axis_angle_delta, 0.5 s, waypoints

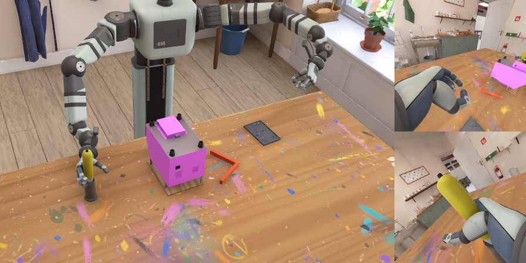R 670 -438 142, 90 44 -4, 44 -90 1, 62, tips 13 2 104, 17 77 106, 3 77 105, -10 77 102. L 549 376 288, -16 -77 -62, -98 21 0, 4, tips 15 -27 90, 15 -51 91, 5 -36 62, -9 -34 55. Base. Camera 1753 -579 1218, -71 32 -63, 37 93 7

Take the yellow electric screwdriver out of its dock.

right position: 0.0 0.0 0.0; gripper: 4.5; thumb: 0.0 0.9 0.0; index: 0.0 -0.8 0.0; middle: 0.0 -0.9 0.0; ring: 0.0 -1.0 0.0
left rotation: -0.97 0.24 0.07 0.1; gripper: 0.3; thumb: 0.0 0.0 0.0; index: 0.0 0.0 0.0; middle: -0.1 0.0 0.0; ring: 0.0 0.0 0.0
base: 0.0 0.0 0.0
